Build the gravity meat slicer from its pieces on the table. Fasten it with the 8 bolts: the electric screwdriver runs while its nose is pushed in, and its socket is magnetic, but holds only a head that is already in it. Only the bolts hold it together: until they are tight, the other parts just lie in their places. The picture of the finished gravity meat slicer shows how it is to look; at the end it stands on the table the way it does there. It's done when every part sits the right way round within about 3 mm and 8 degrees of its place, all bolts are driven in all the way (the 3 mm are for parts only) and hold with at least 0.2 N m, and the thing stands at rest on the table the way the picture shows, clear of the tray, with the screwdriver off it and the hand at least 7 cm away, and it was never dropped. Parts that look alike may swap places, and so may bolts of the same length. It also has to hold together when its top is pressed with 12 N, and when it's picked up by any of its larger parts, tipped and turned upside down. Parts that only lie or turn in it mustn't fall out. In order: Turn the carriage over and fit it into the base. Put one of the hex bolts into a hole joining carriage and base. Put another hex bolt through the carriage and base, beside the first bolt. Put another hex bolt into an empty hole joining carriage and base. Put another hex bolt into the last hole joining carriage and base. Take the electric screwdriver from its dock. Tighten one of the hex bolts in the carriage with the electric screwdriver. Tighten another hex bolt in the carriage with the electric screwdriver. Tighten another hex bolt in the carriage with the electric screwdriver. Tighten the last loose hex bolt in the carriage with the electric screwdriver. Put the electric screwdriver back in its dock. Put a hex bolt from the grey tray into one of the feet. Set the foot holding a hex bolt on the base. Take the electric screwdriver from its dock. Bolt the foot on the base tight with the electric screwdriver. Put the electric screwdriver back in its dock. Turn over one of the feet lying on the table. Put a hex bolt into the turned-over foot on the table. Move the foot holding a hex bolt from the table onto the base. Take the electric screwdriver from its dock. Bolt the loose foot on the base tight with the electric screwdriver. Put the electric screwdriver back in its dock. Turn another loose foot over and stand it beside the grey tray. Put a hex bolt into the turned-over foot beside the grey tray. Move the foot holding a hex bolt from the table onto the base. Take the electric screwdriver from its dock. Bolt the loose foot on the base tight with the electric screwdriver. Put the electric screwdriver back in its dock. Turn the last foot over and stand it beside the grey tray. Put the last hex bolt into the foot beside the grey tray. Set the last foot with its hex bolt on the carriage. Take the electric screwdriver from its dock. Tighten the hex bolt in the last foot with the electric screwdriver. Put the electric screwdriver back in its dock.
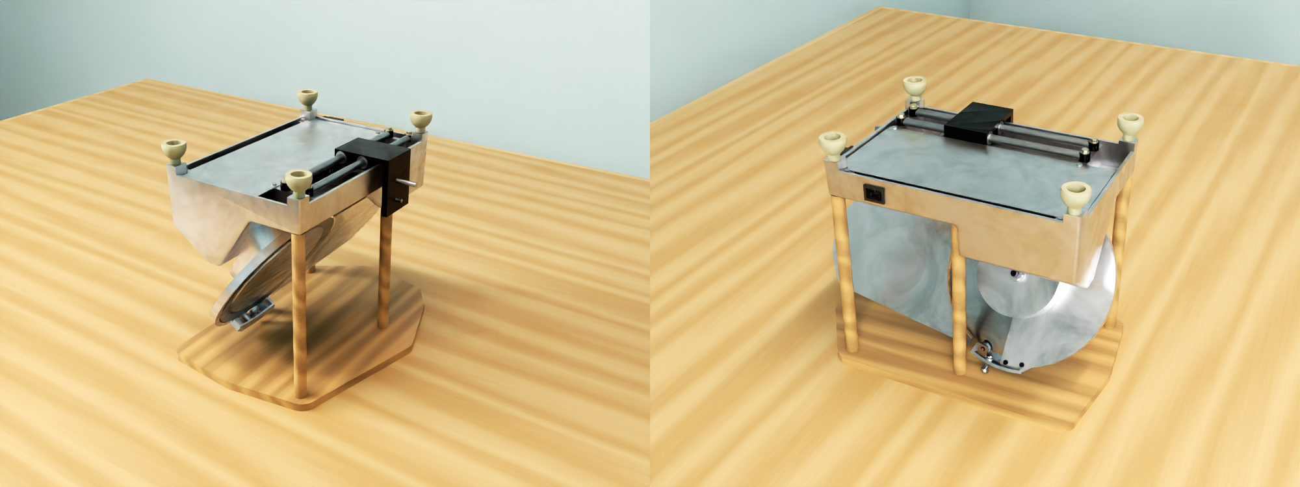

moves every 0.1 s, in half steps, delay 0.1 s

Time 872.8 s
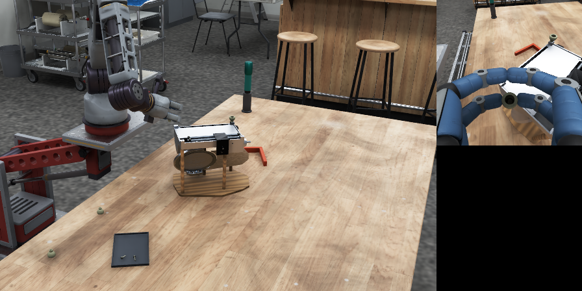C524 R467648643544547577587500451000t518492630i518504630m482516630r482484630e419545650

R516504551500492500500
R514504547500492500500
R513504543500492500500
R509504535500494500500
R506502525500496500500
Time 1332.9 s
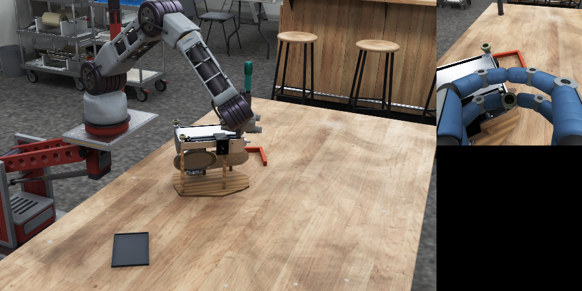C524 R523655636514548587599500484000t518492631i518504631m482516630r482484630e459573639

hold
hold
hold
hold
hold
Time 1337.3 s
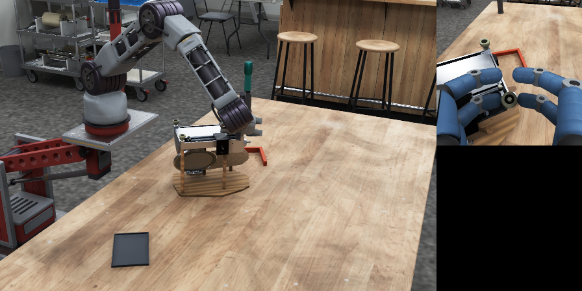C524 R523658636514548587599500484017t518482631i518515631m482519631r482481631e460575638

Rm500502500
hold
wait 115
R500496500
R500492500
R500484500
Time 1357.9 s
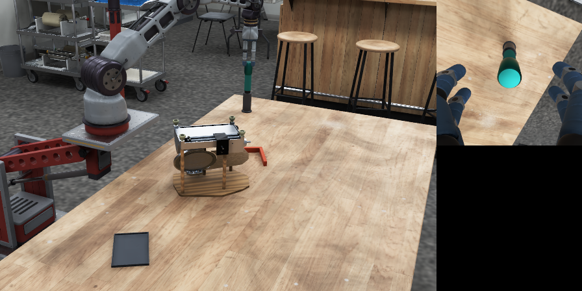C524 R537651822500600500508500600110t518437647i518563647m482563647r482437647e467577760

R500568500t500505500i500490500m500489500r500510500
R500570500t500505500i500490500m500489500r500510500
R500568500t500506500i500490500m500489500r500510500
R500558500t500507500i500490500m500489500r500510500
R500548500t500508500i500490500m500489500r500511500
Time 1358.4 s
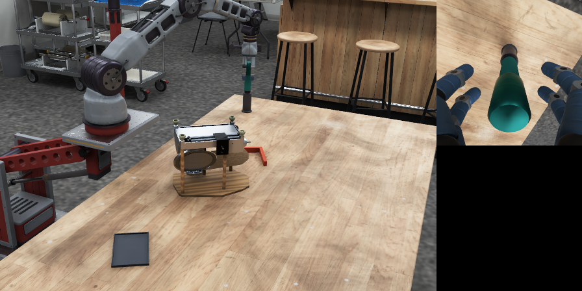C524 R537668822500600500508500600086t518447647i518549647m482547647r482451647e468581762

R500534500t500508500i500490500m500495500r500510500
R500520500t500508500i500496500m500495500r500504500
R500510500t500508500i500496500r500504500
Rt500499500m500499500r500501500
Rt500501500i500491499m500492499r500509499
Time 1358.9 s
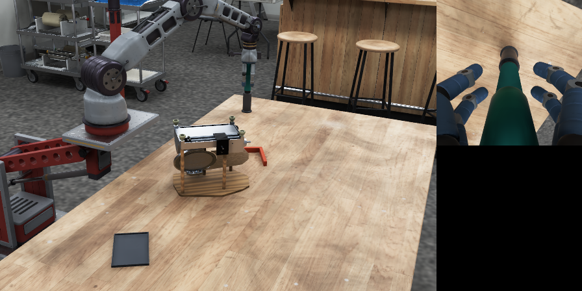C524 R537675822500600500508500600064t518459647i518539647m482538647r482462647e470583763

Rt500502499i500491498m500491498r500509498
Rm500492499
Rt500505499r500504499
Rt500503500i500506501m500506501r500494501
hold
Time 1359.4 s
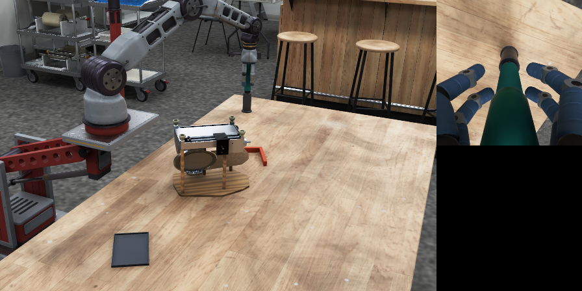C524 R537675822500600500508500600052t518462646i518530645m482530646r482470645e470583762

hold
hold
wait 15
R500502500
hold
R500504502
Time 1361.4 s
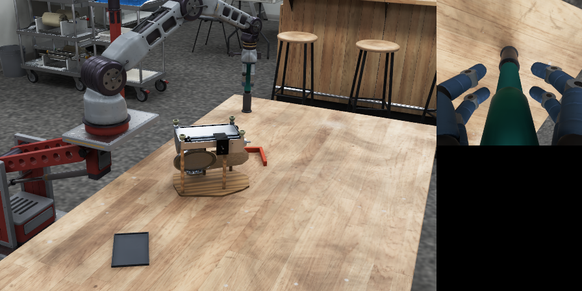C524 R537675822500600500507500600057t518463646i518536647m482536646r482464647e470583763

hold
R500504500
R500504498
R500506500
R500500500
hold
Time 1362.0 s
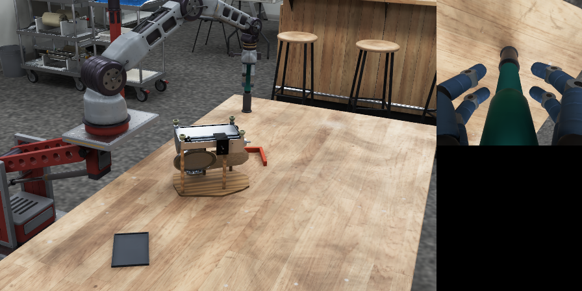C524 R537675822500600500507500600057t518463646i518536647m482536646r482464647e470583763

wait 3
Ri500499500
Rt500503500i500496500m500496500r500504500
Rt500505500i500495500m500495500r500505500
Ri500495500r500505500
Rt500504500i500495500m500495500r500505500
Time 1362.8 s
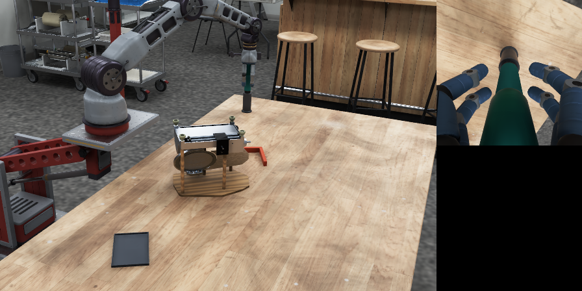C524 R537675822500600500507500600049t518467646i518532647m482533646r482468647e470583763

Rt500504500i500495500m500495500r500505500
Rt500504500i500495500m500495500r500505500
Rt500504500i500495500m500495500r500505500
Rt500504500i500495500m500495500r500505500
Rt500504500i500495500m500495500r500505500
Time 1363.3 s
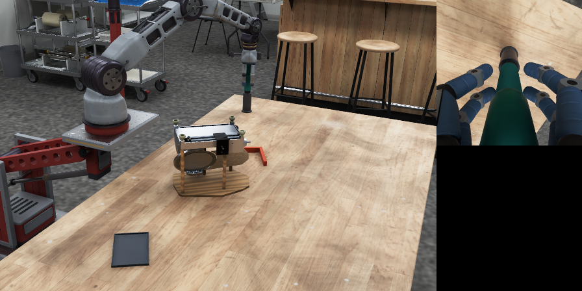C524 R537675822500600500507500600037t518473646i518526647m482526646r482474647e470583763

Rt500504500i500495500m500495500r500505500
Rt500504500i500495500m500495500r500505500
Rt500504500i500495500m500495500r500505500
Rt500504500i500495500m500495500r500505500
Rt500504500i500495500m500495500r500505500
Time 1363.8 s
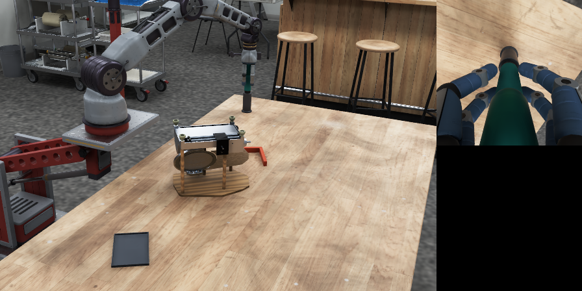C524 R537675822500600500507500600025t518478646i518519647m482520646r482481647e470583763

Rt500504500i500495500m500495500r500505500
Rt500504500i500495500m500495500r500505500
Rt500504500i500495500m500495500r500505500
Rt500504500i500495500m500495500r500505500
Rt500504501i500499500m500495500r500505500
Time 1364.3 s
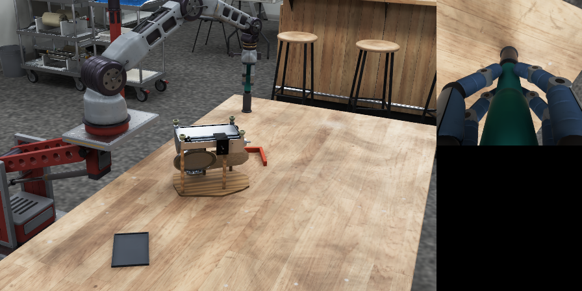C524 R537675822500600500507500600012t518485646i518513647m482512647r482488647e470583763

Rt500504501m500495500r500501500
Rt500499500m500494500
Rm500494499
Rt500508497i500490496m500491496r500511496
Rt500519492i500476489m500479488r500524488
Rt500527487i500466480m500467479r500535479
